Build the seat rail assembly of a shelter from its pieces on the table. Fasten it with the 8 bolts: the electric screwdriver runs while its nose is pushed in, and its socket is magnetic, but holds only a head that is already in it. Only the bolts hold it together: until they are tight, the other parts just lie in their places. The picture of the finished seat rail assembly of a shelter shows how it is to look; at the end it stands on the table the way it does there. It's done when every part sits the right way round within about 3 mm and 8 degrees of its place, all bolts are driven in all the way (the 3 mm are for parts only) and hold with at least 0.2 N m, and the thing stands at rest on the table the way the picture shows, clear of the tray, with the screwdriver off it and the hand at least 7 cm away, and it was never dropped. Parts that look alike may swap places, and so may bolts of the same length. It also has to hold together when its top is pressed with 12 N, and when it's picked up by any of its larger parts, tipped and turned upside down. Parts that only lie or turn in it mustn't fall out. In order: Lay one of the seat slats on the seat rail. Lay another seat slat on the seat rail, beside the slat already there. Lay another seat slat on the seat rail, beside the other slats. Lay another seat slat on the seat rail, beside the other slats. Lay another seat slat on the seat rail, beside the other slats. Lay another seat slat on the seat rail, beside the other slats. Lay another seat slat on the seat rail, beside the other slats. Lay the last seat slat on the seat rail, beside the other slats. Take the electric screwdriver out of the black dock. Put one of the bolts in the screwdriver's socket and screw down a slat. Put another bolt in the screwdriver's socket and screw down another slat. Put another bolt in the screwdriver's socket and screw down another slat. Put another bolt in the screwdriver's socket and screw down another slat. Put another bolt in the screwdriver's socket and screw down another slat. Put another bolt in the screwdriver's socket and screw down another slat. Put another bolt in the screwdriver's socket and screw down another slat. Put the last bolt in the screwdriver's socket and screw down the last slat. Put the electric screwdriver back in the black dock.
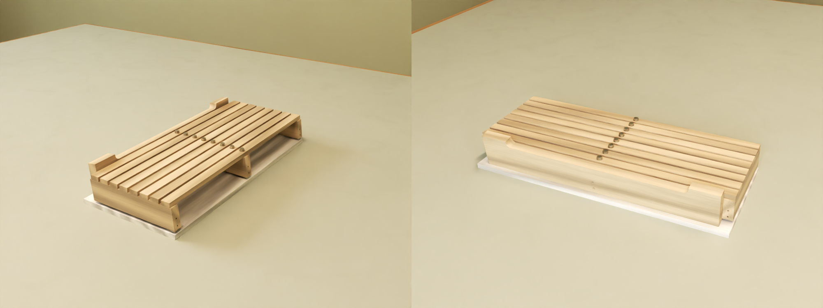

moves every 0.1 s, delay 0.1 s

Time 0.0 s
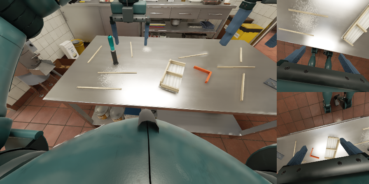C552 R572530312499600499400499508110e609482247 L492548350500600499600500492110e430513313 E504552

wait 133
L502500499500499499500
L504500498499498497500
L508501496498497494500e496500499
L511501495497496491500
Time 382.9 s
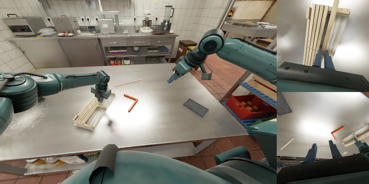C542 R543570349473591531424499436040e618541290 L432622359467594508591534476010e419540292 E485542

hold
hold
hold
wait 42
L499502500
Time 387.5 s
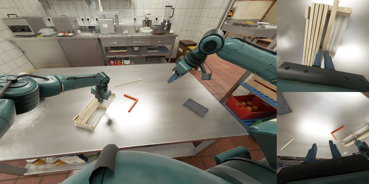C542 R543570349473591531424499436040e618541290 L432623359467594508591534476010e419542292 E485542

L497505501
L495507502
L494508502
L494509502e503504501
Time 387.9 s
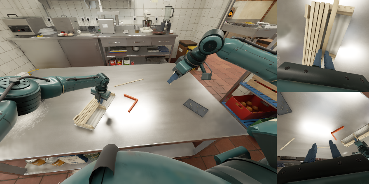C542 R543570349473591531424499436040e618541290 L430625360467594508591534476010e419543292 E485542

L495508501
L497506501499500500500
L498505501
hold
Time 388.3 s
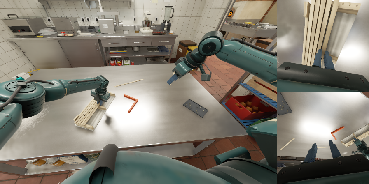C542 R543571349473591531424500436040e618541290 L428629360467594507591534476010e420546293 E485542

L499501500
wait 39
L500500500
L500500500500499501500
hold
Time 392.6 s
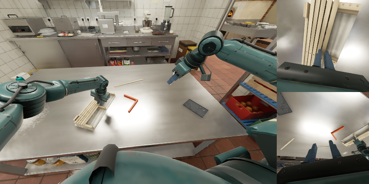C542 R543571349473591531424499436040e618541290 L428630360467594507591534476010e420547293 E485542

L500500501
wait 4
L500500500
hold
hold
hold
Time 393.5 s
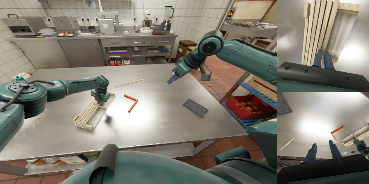C542 R543571349473591531424499436040e618541290 L428630360466594507591535476010e421547293 E485542

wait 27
L500500500500500500514
L500500500500500500509
hold
hold
hold
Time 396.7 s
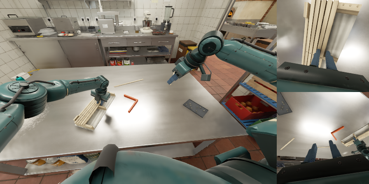C542 R543571349473591531424499436040e618541290 L428630360466594507591535476019e421547293 E485542

L501499500
L502496499
L503490498500500499500
L502485497500500498540
L499479493500500496540
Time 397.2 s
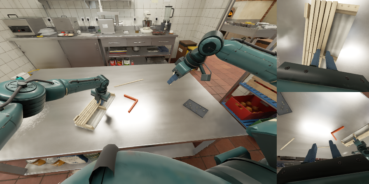C542 R543571349473591531424499436040e618541290 L429628360466594507591535476019e420545293 E485542

L496475488500500494537
L491470483500500491500
L488467479499501488500e460474479
L486464477499501486500
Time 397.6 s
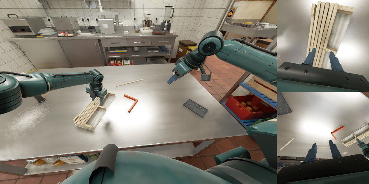C542 R543571349473591531424499436040e618541290 L428617355474596508593527476049e409537289 E485542

L485464476499501486500
L485468477499500488500
L487473480498500489500
L491479486498500492500
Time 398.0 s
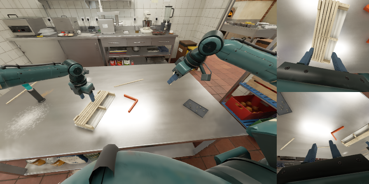C542 R543571349473591531424499436040e618541290 L422602346493599507596509475059e392528277 E485542

L494486491499500495500
L498493496
L499498499500500499500
hold
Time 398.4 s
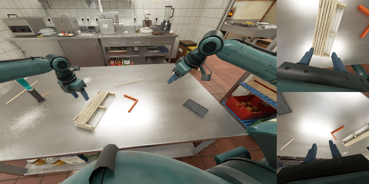C542 R543571349473591531424499436040e618541290 L419596341502600506597500475059e386527271 E485542

hold
hold
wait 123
B500499503
B498495513
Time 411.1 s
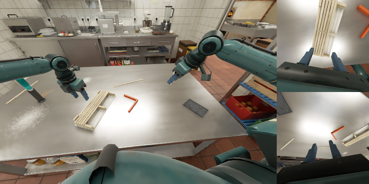C542 R543571349473591531424499436040e618541290 L419596341502600506597500475059e386527271 E485542

B496488529
B493481546
B492476559
B491473566
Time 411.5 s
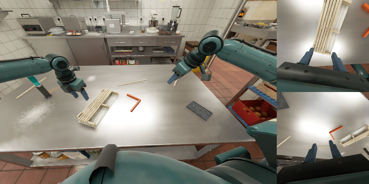C542 R543571349473591531424499436040e618541290 L419596341502600506597500475059e386527271 E485542

B491473568
B492474564
B493478555
B495483541
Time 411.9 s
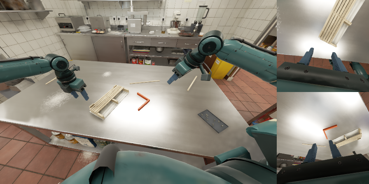C542 R543571349473591531424499436040e618541290 L419596341502600506597500475059e386527271 E485542

B497490525
hold
hold
hold
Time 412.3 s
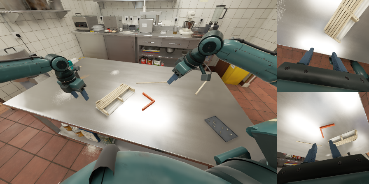C542 R543571349473591531424499436040e618541290 L419596341502600506597500475059e386527271 E485542

hold
hold
hold
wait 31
R501501500500499499490 L499499499500500500481
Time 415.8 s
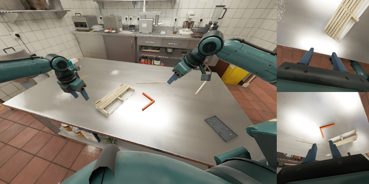C542 R543571349473591531424499436040e618541290 L419596341502600506597500475059e386527271 E485542

R506504501501498497500 L497497496501500500500
R512508503503495495500 L495493491503499499500
R523515505505490490500 L491486482506498499500
R533521508507486485500 L486480474509498498500
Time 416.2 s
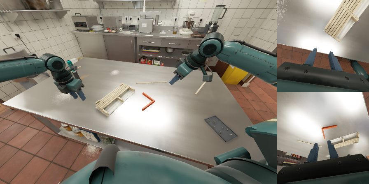C542 R547573350476591533427506431030e619541289 L417594338503600509597500476040e384526268 E485542

R541525511508483482500 L481476469511498498500
R545527512507481479500 L479474467511498498500
R546527512507480478500 L479473467511497497500
R545527511506480478500 L479473467511497497500
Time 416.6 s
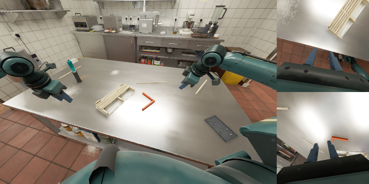C542 R564584354492592538452530417030e622542282 L409583326505597525598501479040e372525248 E485542

R545527510504481478500 L480475469510498498500
R545527509503481477500 L483479473508498498500
R545527510502481476500 L488485482506499498500
R545527510501481476500 L493490489504499499500
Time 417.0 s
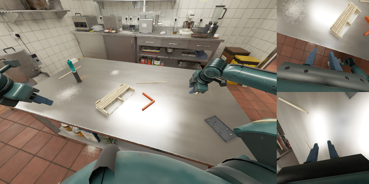C542 R583596359511589544490545411030e625542277 L401573313507592539598500482040e366529226 E485542

R545527510499482476500
R545527510498482476500 L499499499
R544527511497483476500
R545526511496483476500
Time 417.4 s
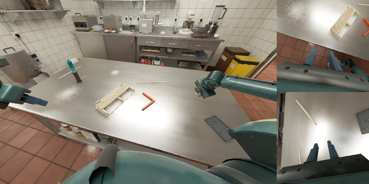C542 R602608363529583548530539413030e626543275 L400572311507591541599500483040e365531220 E485542

R546526511495483475500
R546525510494485475500
R540523510494487478500
R533520508494488481500
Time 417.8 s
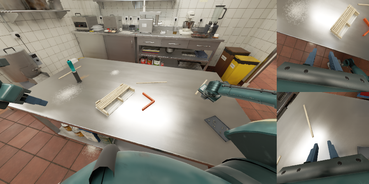C542 R622619367546574550560516421030e625545277 L400572311507591541599500483040e365531220 E485542

R524514506496492486500
R515509503497495491500
R506504502
hold
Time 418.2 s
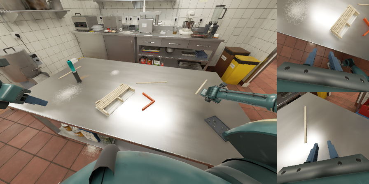C542 R631624369553568551570499428030e623548280 L400572311507591541599500483040e365531220 E485542

hold
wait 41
R500500500500500500496
R500500503
R500501508e496500507
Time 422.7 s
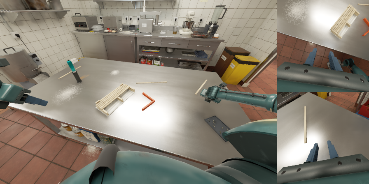C542 R631624369553568551570500428028e623549280 L400572311507591541599500483040e365531220 E485542

R499503515
R497506522
R496508529
R496507534
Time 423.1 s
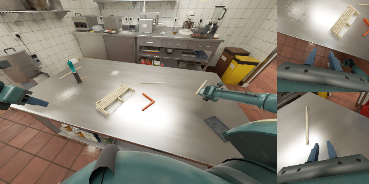C542 R631627375553568551570500428026e620552285 L400573312507591541599500483040e365531220 E485542

R496508536500499500500e479513528
R496509536
R496508532501499499500
R496509525
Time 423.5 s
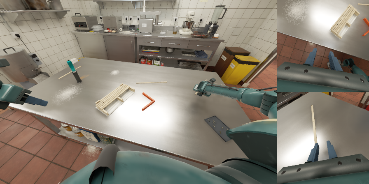C542 R629629390552568551570499429026e611557296 L400572311507591541599500483040e365531220 E485542

R498510516
R498511509
R499510504
R500509502
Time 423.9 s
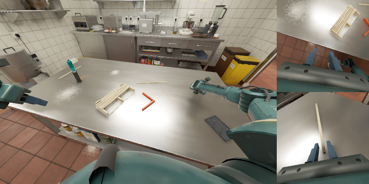C542 R628633398553568552570499429026e603562303 L400572311507591541599500483040e365531220 E485542

R501507500
R500505500
hold
hold
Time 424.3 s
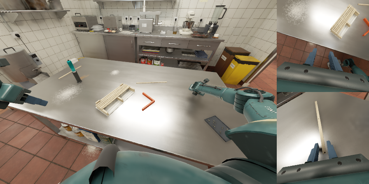C542 R628637398553567552570500429026e601563304 L400572311507591541599500483040e365531220 E485542

R500500500500500500474
hold
hold
hold
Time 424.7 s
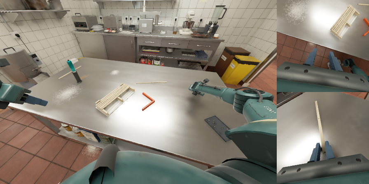C542 R628637399553567552570500429012e601564304 L400572311507591541599500483040e365531220 E485542

hold
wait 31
R500498500
R500494500
R500487500
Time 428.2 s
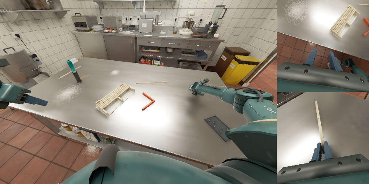C542 R628636398553567552570500429010e601563304 L400572311507591541599500483040e365531220 E485542

R500479500
R498472499500500501500
R493468498500499503500
R485470494499499506500
